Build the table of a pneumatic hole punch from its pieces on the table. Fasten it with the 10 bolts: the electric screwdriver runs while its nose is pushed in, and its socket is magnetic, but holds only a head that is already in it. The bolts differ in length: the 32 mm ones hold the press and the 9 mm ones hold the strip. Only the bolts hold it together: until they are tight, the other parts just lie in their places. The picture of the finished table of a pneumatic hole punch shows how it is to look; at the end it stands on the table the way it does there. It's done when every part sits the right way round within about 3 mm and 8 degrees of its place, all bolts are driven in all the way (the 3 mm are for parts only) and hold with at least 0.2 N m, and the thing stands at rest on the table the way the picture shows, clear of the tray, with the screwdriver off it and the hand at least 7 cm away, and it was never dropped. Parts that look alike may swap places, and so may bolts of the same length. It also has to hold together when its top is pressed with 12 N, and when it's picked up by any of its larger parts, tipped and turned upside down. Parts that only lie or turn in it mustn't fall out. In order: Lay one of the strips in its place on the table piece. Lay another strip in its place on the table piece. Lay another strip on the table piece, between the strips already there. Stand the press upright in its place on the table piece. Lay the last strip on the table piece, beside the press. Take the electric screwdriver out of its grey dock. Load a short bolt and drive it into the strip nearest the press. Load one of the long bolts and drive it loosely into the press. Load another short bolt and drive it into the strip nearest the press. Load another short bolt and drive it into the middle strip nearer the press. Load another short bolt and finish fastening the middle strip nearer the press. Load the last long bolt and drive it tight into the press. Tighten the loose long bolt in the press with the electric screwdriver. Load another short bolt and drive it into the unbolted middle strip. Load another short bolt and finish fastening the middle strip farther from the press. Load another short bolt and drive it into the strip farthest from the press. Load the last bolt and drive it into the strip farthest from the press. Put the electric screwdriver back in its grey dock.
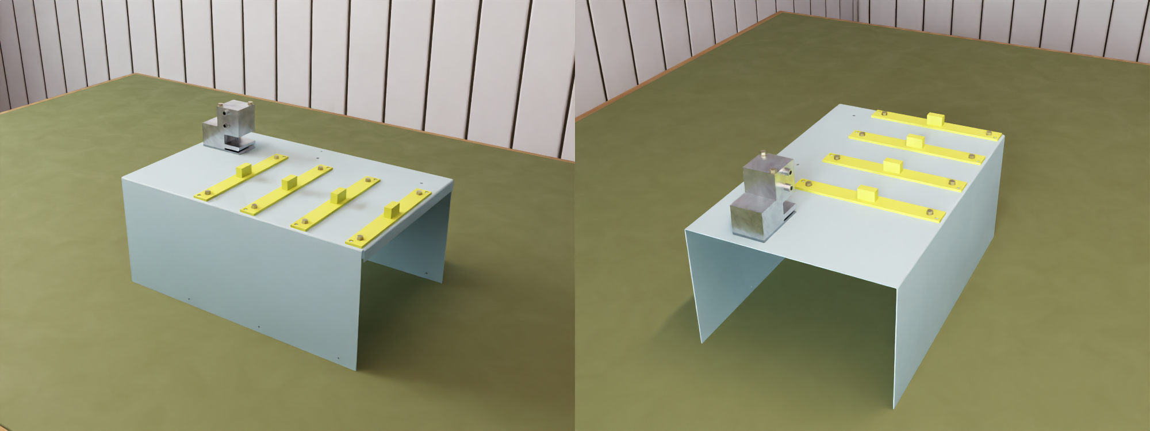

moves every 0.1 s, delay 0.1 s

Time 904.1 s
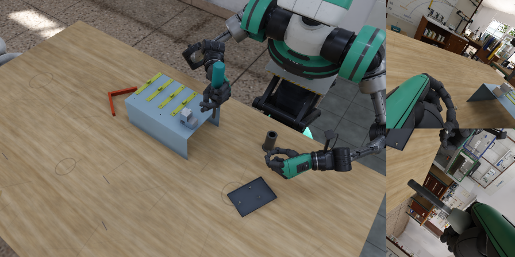C551 R510669405440511421580515442000t515551620i523545624m505536618r490539572l478538569e503712517 L559713396434534567571502570000t518461606i520449608m507456567r490459560l478459554e675729426

R549490479500508499500 L483482509517499517500
R549491479501508500500 L484483509517499517500
R546495480501508500500 L487485508516499516500
R539500482500507499500e518488471 L490488507513499513500
R524507488 L494491506509499509500
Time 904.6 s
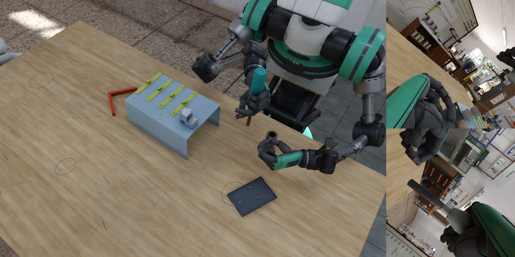C551 R534664393429511431570515430000t515551620i523545624m505536618r490539572l478538569e514708493 L552702400428492569570500572000t518461606i520449608m507456567r490459560l478459554e665738435

R510511495 L497494504506499506500
R502509500501500500500
hold
L500499501
R500499500
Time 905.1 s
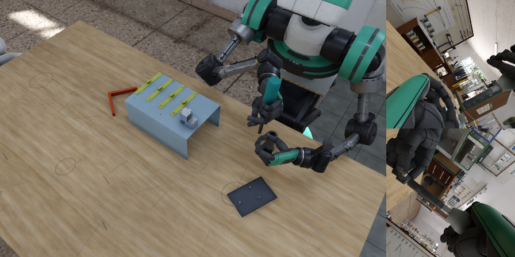C551 R541668390426510433567515428000t515551620i523545624m505536618r490539572l478538569e516707490 L550699402429479567569500573000t518461606i520449608m507456567r490459560l478459554e662741439

hold
hold
R500499501500500499500
hold
Li500502499
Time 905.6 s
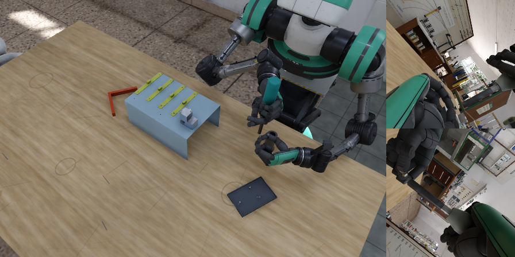C551 R541668390426510433568515428000t515551620i523545624m505536618r490539572l478538569e516707490 L550699402429479567569500573000t518461606i520449608m507456567r490459560l478459554e662741439

Ri491476485
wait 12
Ri490475484
hold
hold
hold
hold
hold
hold
hold
hold
hold
hold
R502499499501497499500
R504500497501490499500
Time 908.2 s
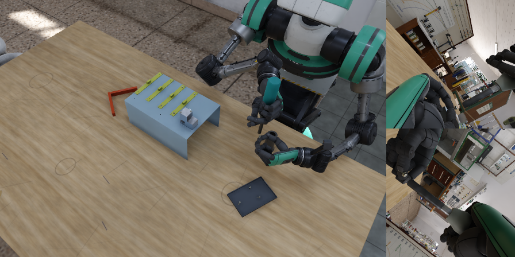C551 R541668390426510433568514428000t515551620i523545624m505536618r490539572l478538569e516707490 L550699402429479567569500573000t518461606i519449608m507456567r490459560l478459554e662741439

R505500496500485499500 Lt499497498
R506501496500483499500
R507501496501482500500
R507500496501482500500 Lt500498499
R508499497500482499500
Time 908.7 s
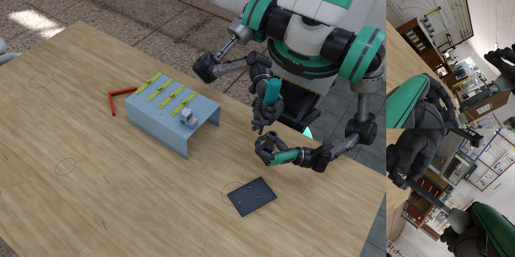C551 R544669387444511418583515446000t515551620i523545624m505536618r490539572l478538569e513707494 L550699402429479567569500573000t517461606i519448608m507456567r490459560l478459554e662741439

R508501497500482499500
R508502497500482499500
R508502498501482499500
R507501499501485499500
hold
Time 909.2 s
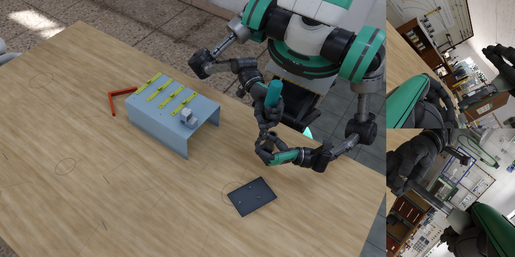C551 R549670385473511404596514474000t515551620i523545624m505536618r490539572l478538569e508705498 L550699402429479567569500573000t517461606i519448608m507456567r490459560l478459554e662741439

hold
R500500501
R500501501
R500501500 Lt501497499
R501500500501498500500
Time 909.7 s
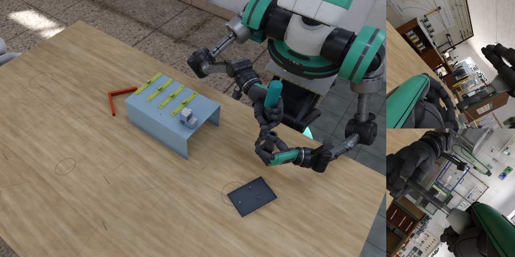C551 R550670385479511403597514481000t515551620i523545624m505536618r490539572l478538569e508705499 L550699402429479567569500573000t517461606i519448608m507456567r490459560l478459554e662741439

R502500501501495500500
R501500501501498500500e496497502
R498500502501505500500
R497500502501508501500
R500500501500502500500
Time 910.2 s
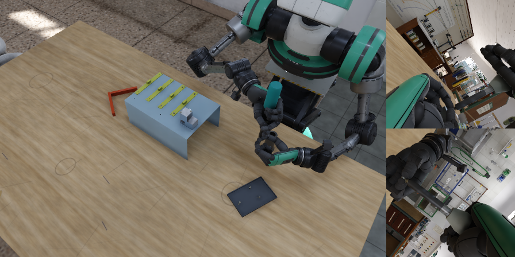C551 R550671385480511403597514481000t515551620i523545624m505536618r490539572l478538569e507704499 L550699402429479567569500573000t517461606i519448608m507456567r490459560l478459554e662741439

R502500500500497500500
hold
hold
hold
hold
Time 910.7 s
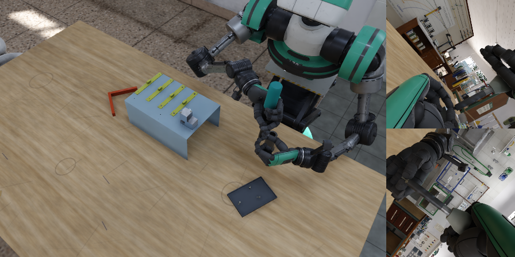C551 R550671385479511403597514481000t515551620i523545624m505536618r490539572l478538569e507704500 L550699402429479567569500573000t518461606i519448608m507456567r490459560l478459554e662741439

hold
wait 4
Lt501498499
hold
Lr500500501
L500500501
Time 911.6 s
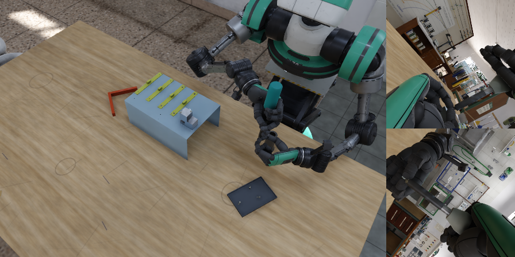C551 R550671385479511403597514481000t515551620i523545624m505536618r490539572l478538569e507704500 L550699402429479567569500573000t518461606i519448608m507456567r490459560l478459554e662741439

L500501501m499500501l501501501
L500502501
L501503501
L501505501
L501506501
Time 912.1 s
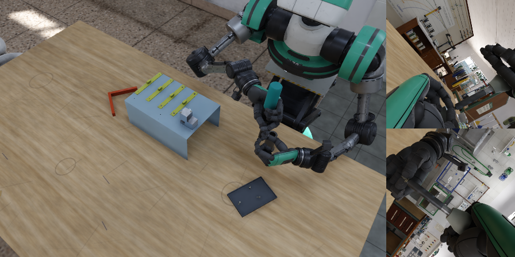C551 R550672385479511403597514481000t515551620i523545624m505536618r490539572l478538569e507705500 L550700402429479567569500573000t518461606i519448608m506456568r490459561l479460555e662742439

L500506500i500502499
L500504500
L500502500
Lm500500501
hold
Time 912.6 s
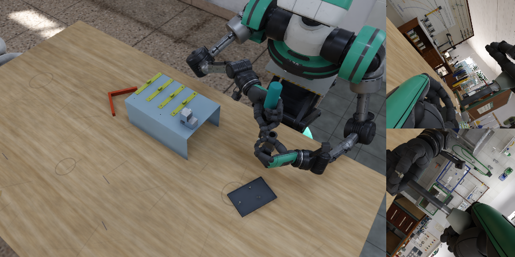C551 R550671385479511403597514481000t515551620i523545624m505536618r490539572l478538569e507705500 L550703402429479567569500573000t518461606i519448608m506456568r490459561l479460555e662742441

Lr500500501
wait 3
R501498501
R500496501
R500493501
R497494502501505500500 Lt500498499
R495495504501512500500
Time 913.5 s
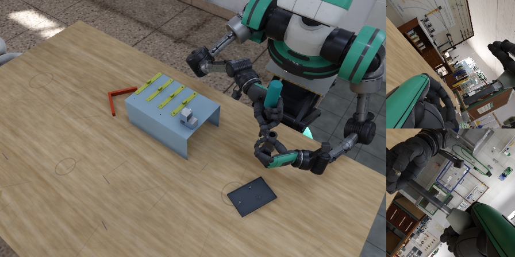C551 R550670385479510403597514480000t515551620i523545624m505536618r490539572l478538569e507704499 L550703402429479567569500573000t518461606i519448608m506456569r490459562l479460555e662742441

R494497505501517500500 L501497501
R494497505501519500500 L502494500
R494498504501519500500 L501491500e504496494
R494498504500519500500 L500491500
R493498505500520500500 L500493500
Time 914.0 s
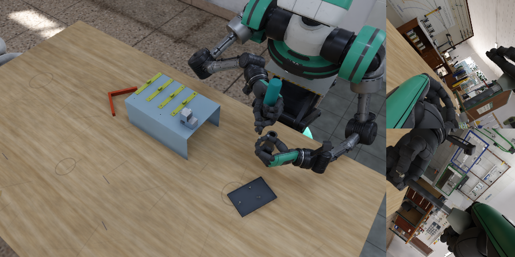C551 R545669387451511414587515452000t515551620i523545624m505536618r490539572l478538569e509705497 L550700402429479567569500573000t518461606i519448608m506456569r490459562l479460555e663741439

R493497506501520500500
R494496505501518500500
R495497503500514500500
R498498502500509500500
hold
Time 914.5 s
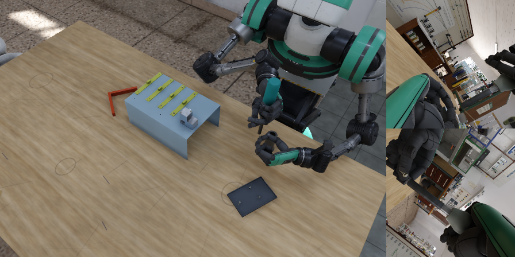C551 R541668390428510432569514429000t515551620i523545624m505536618r490539572l478538569e513705492 L551699402429479567569500573000t518461606i519448608m506456569r490459562l479460555e663741438

hold
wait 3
Lr500500499
Lt500498498m500500499
Ll500500499
Lr500499499
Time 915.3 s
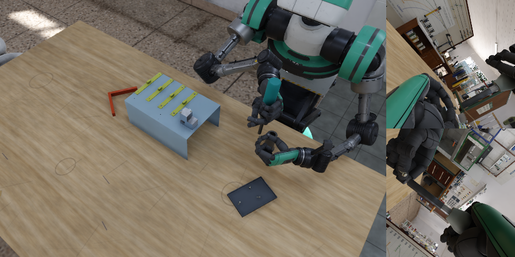C551 R541668390427510433568515428000t515551620i523545624m505536618r490539572l478538569e514705491 L550699402429479567569500573000t518461606i519448608m506456568r490459561l479460555e663741438

Lm500500499
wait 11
Li500503499
hold
hold
hold
hold
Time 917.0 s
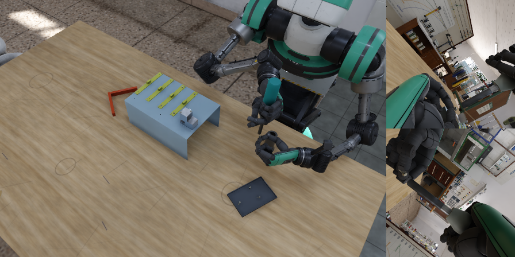C551 R541668390427510433568515428000t515551620i523545624m505536618r490539572l478538569e514705491 L550699402429479567569500573000t518462606i519449608m506456567r490458560l478460554e663741438

hold
hold
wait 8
Lt500497499
hold
hold
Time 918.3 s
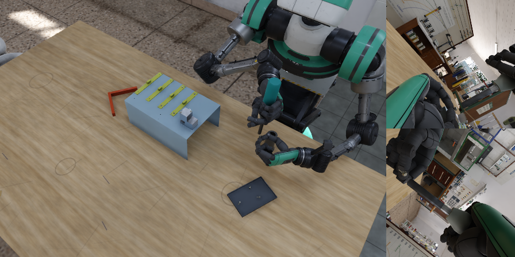C551 R541668390427510433568515428000t515551620i523545624m505536618r490539572l478538569e514705491 L550699402429479567569500573000t518462606i519449608m506456567r490458560l478460554e663741438

hold
hold
R500499500500499499500
R502499500499492499500
R504500500497485498500
R505500501496482497500
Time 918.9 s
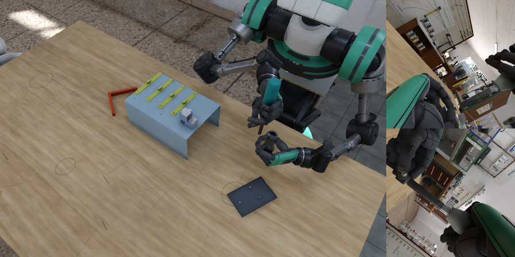C551 R541668389429510430571514431000t515551620i523545624m505536618r490539572l478538569e513705492 L551699402429479567569500573000t518461606i519449608m506456567r490458560l478460554e663741438

R506500500496481497500
R506500499496481498500
R506502499496481497500
R505504499497481497500
R504504499497482497500
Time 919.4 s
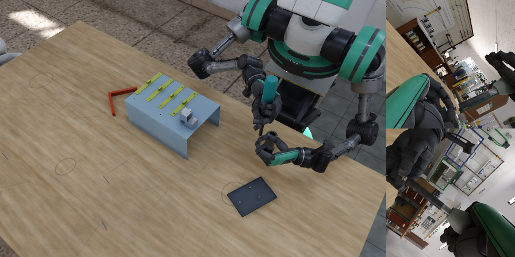C551 R545669389453506412588508454000t515551620i523545624m505536618r490539572l478538569e507708501 L550699402429479567569500573000t518461606i519449608m506456567r490458560l478460554e663741438

R502501500498489498500
R500500500
Li501502498
R500500500
hold
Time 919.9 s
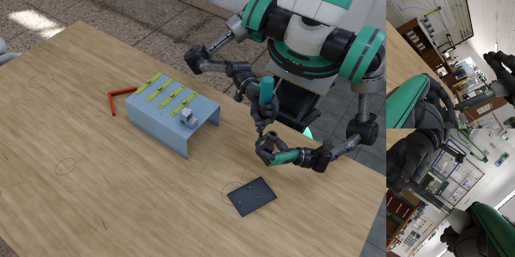C551 R547670388471503404596503471000t515551620i523545624m505536618r490539572l478538569e504706506 L550699402429479567569500573000t517461606i519449608m506456567r490458560l478460554e663741438

R500500501501499500500 Li500503498
R501500500500496500500
R502500500500496500500
R499501501501503500500
R498501501501508500500
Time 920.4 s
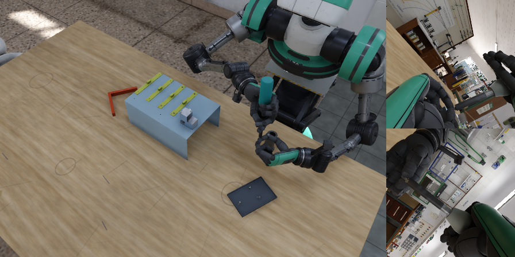C551 R547670388475503403597503475000t515551620i523545624m505536618r490539572l478538569e503705506 L550699402429479567569500573000t517461606i519448608m506456567r490458560l478460554e663741438

R499500501501504500500
R501500501500498500500
hold
hold
R501499500
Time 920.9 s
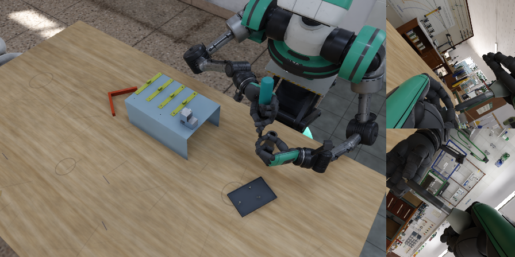C551 R547671388472504404596504472000t515551620i523545624m505536618r490539572l478538569e504705506 L551699402429479567569500573000t517461606i519448608m506456567r490458560l478460554e663741438

hold
hold
hold
Lt502498499
hold
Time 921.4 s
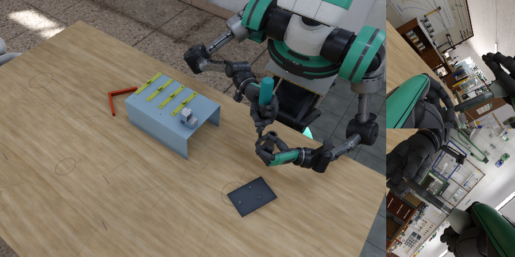C551 R547671388472504404596504472000t515551620i523545624m505536618r490539572l478538569e504705506 L551699402429479567569500573000t517461606i519448608m506456567r490458560l478460554e663741438

hold
L500499501
hold
L499500501t500498499
Li500502498m500500501
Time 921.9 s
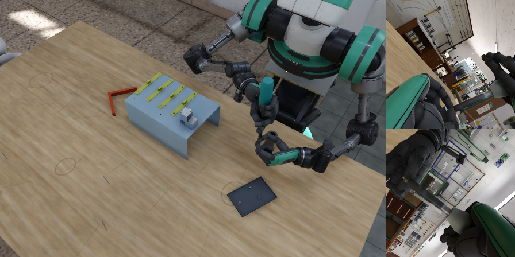C551 R547671388472504404596503472000t515551620i523545624m505536618r490539572l478538569e504706506 L550699402429479567569500573000t518462606i519448608m506456567r490458560l478460554e663741438

L499502500
L500502500r500500501l501500501
L500503500i500502499m500500501
L501504500
L501506500
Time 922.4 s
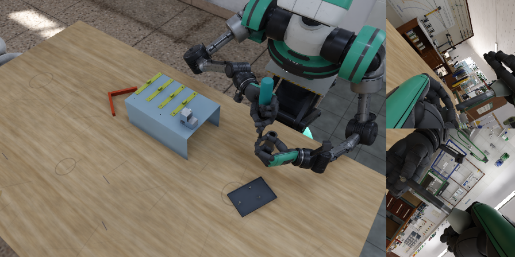C551 R547671388471504404596503472000t515551620i523545624m505536618r490539572l478538569e504706506 L550700402429479567569500573000t518462606i519448608m506456568r490458561l479460555e663741439

L501506500
L501506501
hold
hold
hold
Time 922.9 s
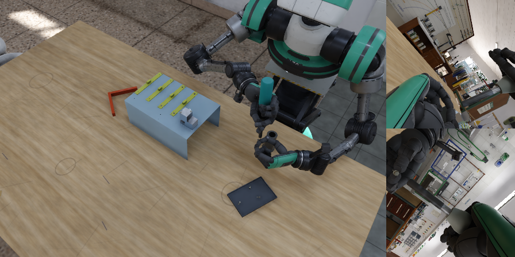C551 R547671388471504404596503472000t515551620i523545624m505536618r490539572l478538569e504706506 L550703402429479567569500573000t518462606i519448608m506457568r490458561l479460555e662742440

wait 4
R500498501
R500497501
R500495501
R501492501501501500500
R504486500502506498500
R507482499503511496500 L501498500
